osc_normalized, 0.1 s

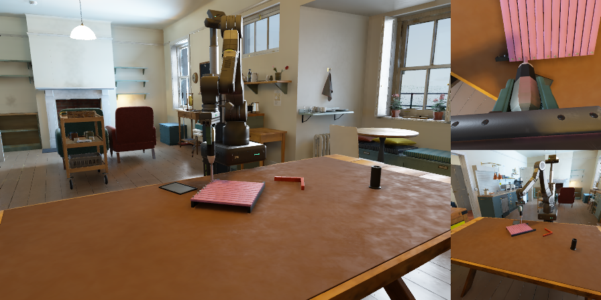R 344 -313 214, 0 0 -100, 67 -74 0, 33. Base. Camera 1463 -921 415, -84 51 -19, 52 85 -1

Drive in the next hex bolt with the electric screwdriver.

[0.000, 0.000, 0.000, 0.000, 0.000, 0.000, 1.00, 0.000, 0.000, 0.000]
